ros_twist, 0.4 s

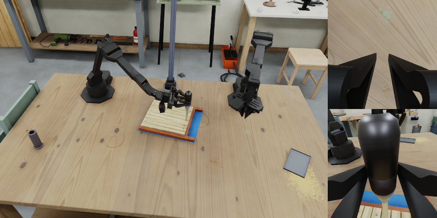R 292 113 170, 2 97 -24, 100 -2 1, 36. L 359 392 152, 2 0 -100, 72 69 1, 17. Camera 1300 84 1005, -74 -7 -66, -10 100 0

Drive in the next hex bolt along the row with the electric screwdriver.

right_twist: {linear: {x: 0.005, y: -0.005, z: 0.028}, angular: {x: 0.03, y: 0.02, z: -0.02}}
right_gripper: {position: 0.032}
left_twist: {linear: {x: 0.000, y: 0.000, z: 0.000}, angular: {x: 0.00, y: 0.00, z: 0.00}}
left_gripper: {position: 0.016}
